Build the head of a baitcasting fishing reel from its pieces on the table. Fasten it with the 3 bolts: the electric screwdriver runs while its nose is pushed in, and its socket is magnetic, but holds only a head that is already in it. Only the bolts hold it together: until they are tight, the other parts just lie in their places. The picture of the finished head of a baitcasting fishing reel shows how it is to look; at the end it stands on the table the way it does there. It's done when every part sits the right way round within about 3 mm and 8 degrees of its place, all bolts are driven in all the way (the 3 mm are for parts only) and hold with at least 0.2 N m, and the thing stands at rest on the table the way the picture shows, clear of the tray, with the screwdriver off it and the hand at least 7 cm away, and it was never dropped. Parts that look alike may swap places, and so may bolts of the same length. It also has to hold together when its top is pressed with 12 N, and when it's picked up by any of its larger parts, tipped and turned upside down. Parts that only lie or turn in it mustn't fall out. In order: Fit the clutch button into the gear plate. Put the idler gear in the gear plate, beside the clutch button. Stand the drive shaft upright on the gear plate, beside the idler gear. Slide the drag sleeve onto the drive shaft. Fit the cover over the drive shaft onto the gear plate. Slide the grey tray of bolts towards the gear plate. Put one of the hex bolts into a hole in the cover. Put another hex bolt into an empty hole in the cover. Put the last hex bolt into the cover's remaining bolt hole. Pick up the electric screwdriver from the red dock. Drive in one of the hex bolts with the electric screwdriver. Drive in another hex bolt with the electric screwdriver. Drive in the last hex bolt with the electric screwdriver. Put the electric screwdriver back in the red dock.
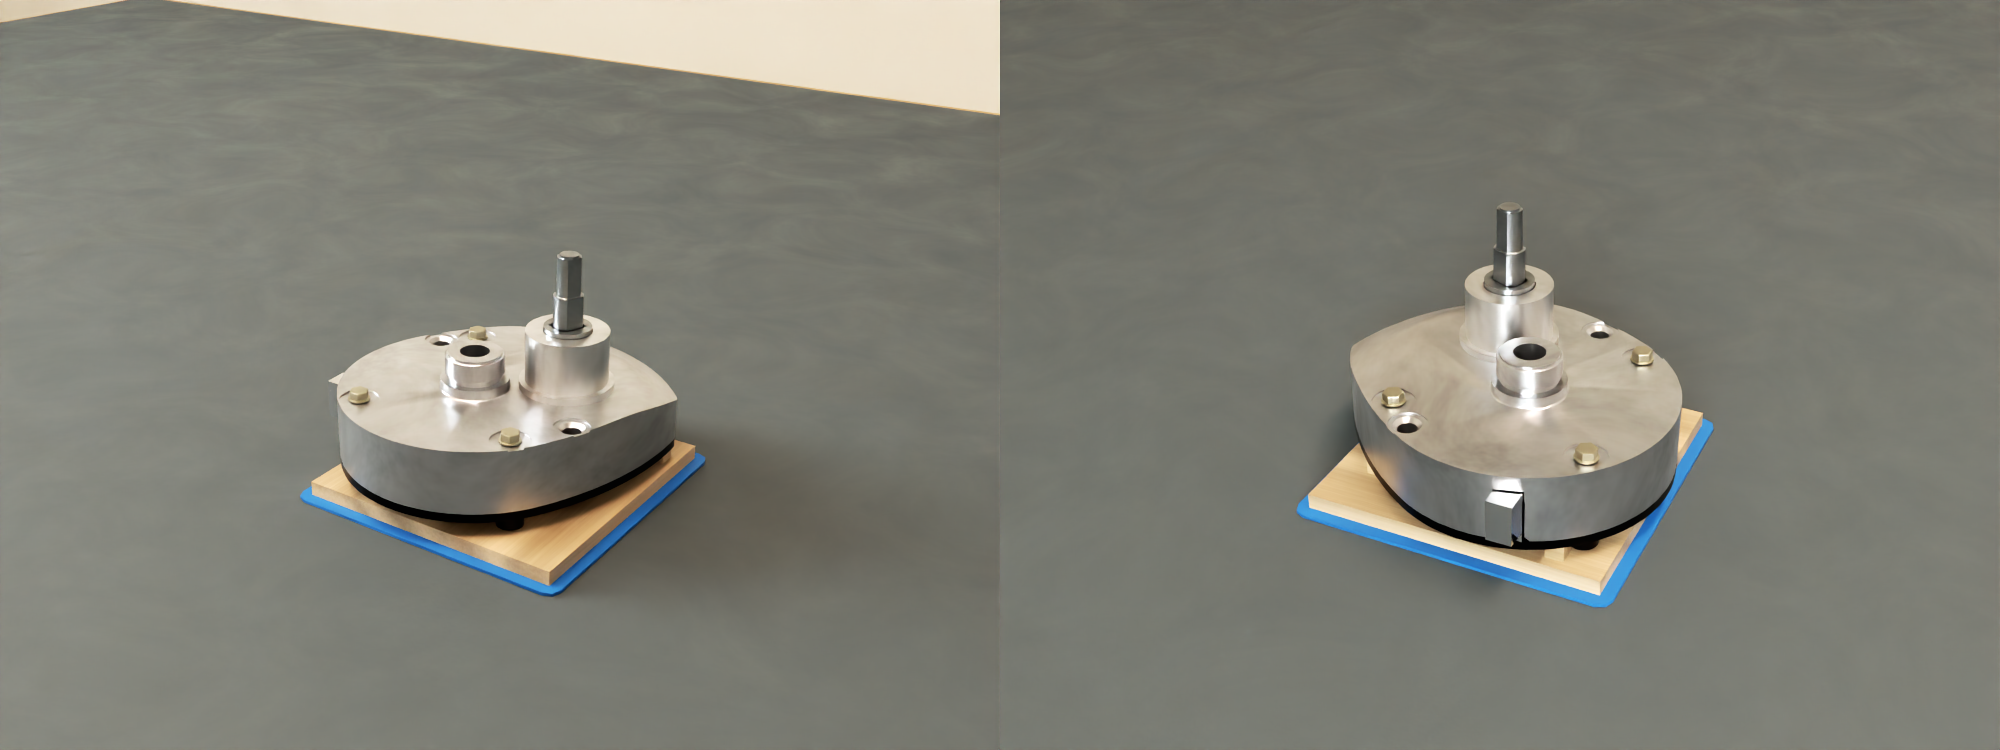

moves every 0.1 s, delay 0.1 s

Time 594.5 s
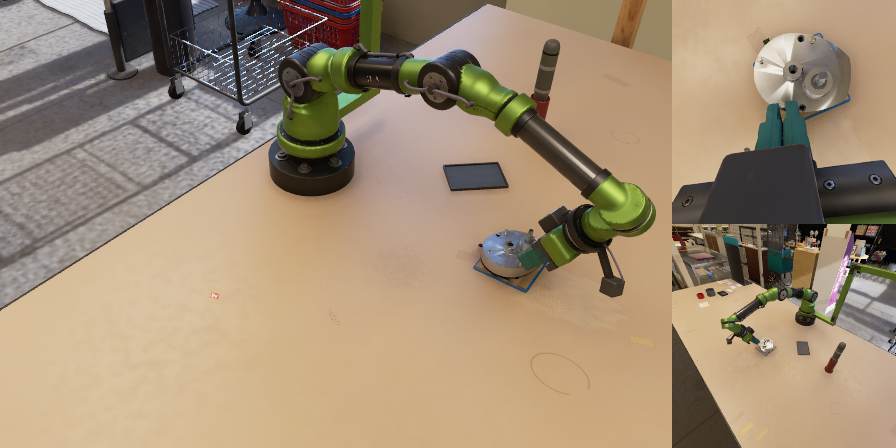C542 R579697449467584544577497564006e544631476

hold
hold
R500501500
R500503500
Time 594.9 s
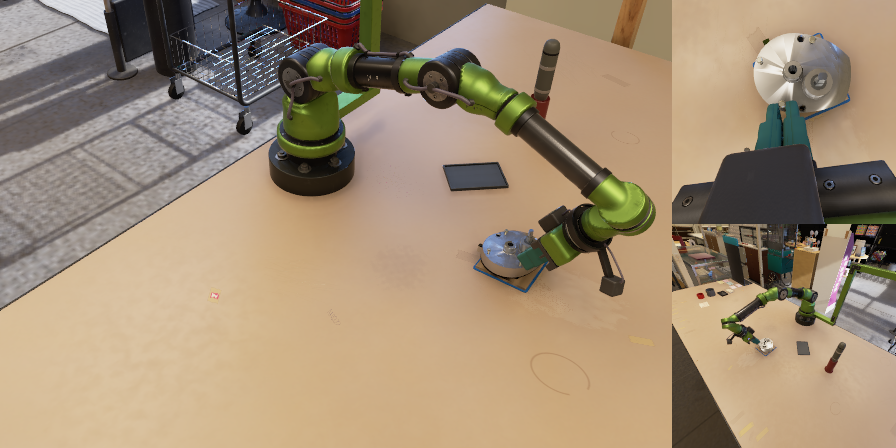C542 R579697449467584543576497564006e543630477

R500504500
R499505500
R499505500
R500505500
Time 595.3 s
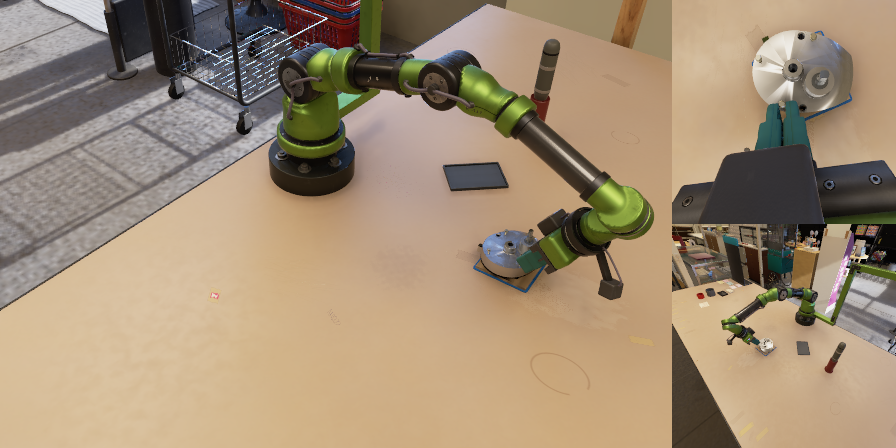C542 R578699449467584543576497564006e544631476

R500506500
R500505500
R500504500
hold
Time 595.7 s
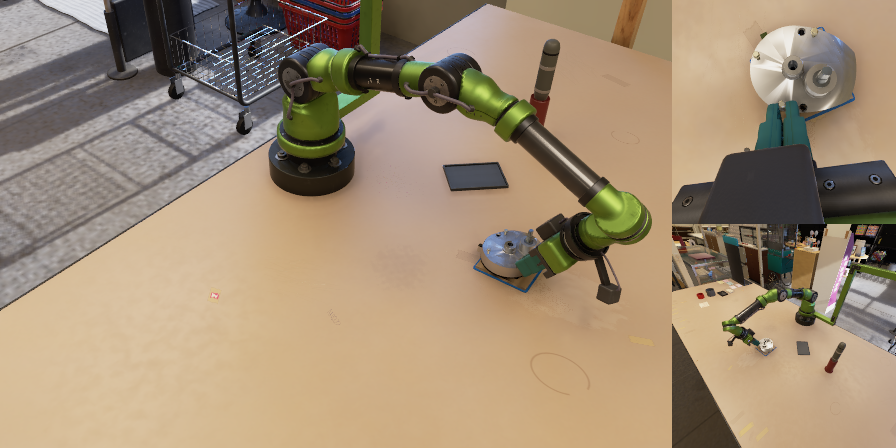C542 R578701449467584543577497564006e544632476

R499501500
hold
hold
hold
